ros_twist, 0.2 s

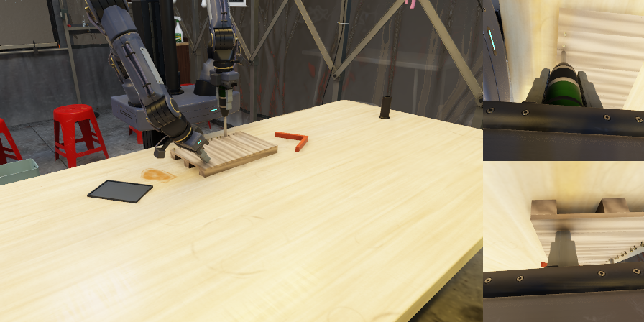R 447 -156 43, -7 61 -79, -99 -12 0, 0. L 291 32 150, -1 1 -100, 100 3 -1, 38. Base. Camera 1322 -703 477, -72 57 -40, 62 78 0

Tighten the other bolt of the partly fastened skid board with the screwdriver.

right_twist: {linear: {x: 0.000, y: 0.000, z: 0.000}, angular: {x: 0.00, y: 0.00, z: 0.00}}
right_gripper: {position: 0.000}
left_twist: {linear: {x: -0.002, y: 0.001, z: 0.010}, angular: {x: 0.00, y: 0.00, z: 0.00}}
left_gripper: {position: 0.028}
cmd_vel: {linear: {x: 0.000, y: 0.000}, angular: {z: 0.00}}
